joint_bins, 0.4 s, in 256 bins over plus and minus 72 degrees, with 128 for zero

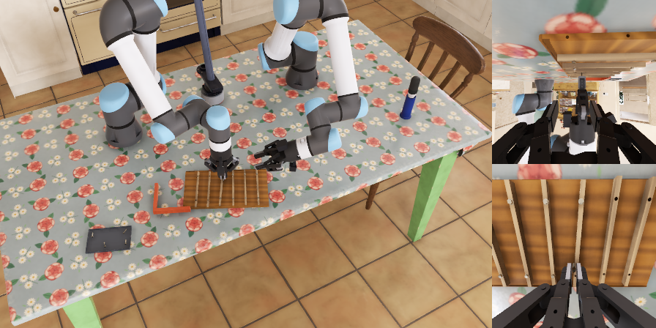R joints 17 14 122 137 90 -139, 474 -152 810, 1 0 -100, -40 -92 -1, 6. L joints 10 32 105 104 26 54, 512 -17 853, -39 -84 -37, 90 -43 1, 48. Camera 1603 -565 2151, -62 28 -73, 42 91 -1

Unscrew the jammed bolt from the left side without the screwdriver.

127 127 129 128 128 127 0 128 128 128 128 128 128 143
